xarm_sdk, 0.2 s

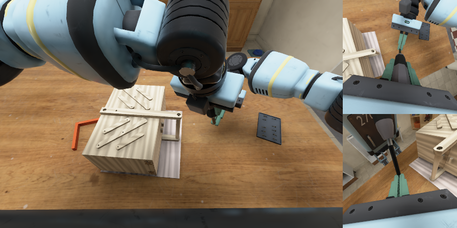R 463 -149 162, -77 41 -48, 53 84 -14, 2. L 410 -93 296, 29 -33 -90, -52 -84 14, 29. Base. Camera 188 0 550, 62 0 -78, -1 -100 0
right.set_servo_cartesian([463.5, -148.9, 162.3, -164.0, -59.8, 133.7])
right.set_gripper_position(16)
left.set_servo_cartesian([409.7, -93.4, 296.1, 171.4, -24.9, -28.3])
left.set_gripper_position(227)
base.move(0.0, 0.0, 0.0)

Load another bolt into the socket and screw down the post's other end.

right.set_servo_cartesian([462.5, -147.4, 166.0, -163.9, -60.5, 133.7])
right.set_gripper_position(0)
left.set_servo_cartesian([409.7, -92.6, 297.8, 171.6, -25.0, -28.5])
left.set_gripper_position(2)
